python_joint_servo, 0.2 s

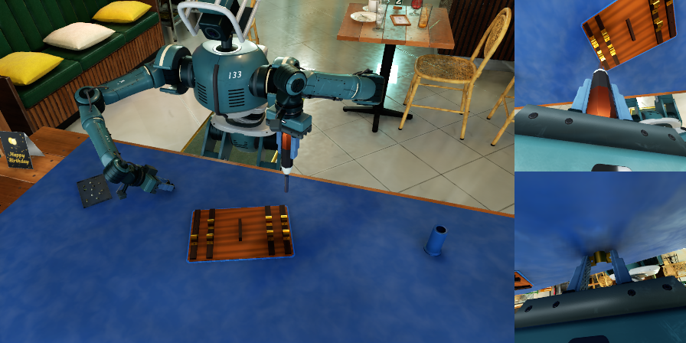R joints 86 38 -108 88 -48 82 70, 372 -125 778, -61 35 -71, -50 -87 1, 34. L joints 123 62 -95 100 -69 111 22, 409 320 1046, 0 0 -100, -34 -94 0, 30. Torso joints 277. Base. Camera 1201 518 1663, -72 -26 -64, -32 95 -3
right.servo_j([1.508, 0.657, -1.884, 1.532, -0.831, 1.433, 1.216])
right.gripper.move(0.034)
left.servo_j([2.151, 1.074, -1.657, 1.747, -1.210, 1.934, 0.383])
left.gripper.move(0.030)
torso.move(0.277)
base.move(0.000, 0.000, 0.000)

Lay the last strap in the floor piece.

right.gripper.move(0.015)
left.servo_j([2.153, 1.072, -1.656, 1.746, -1.209, 1.936, 0.383])
left.gripper.move(0.000)
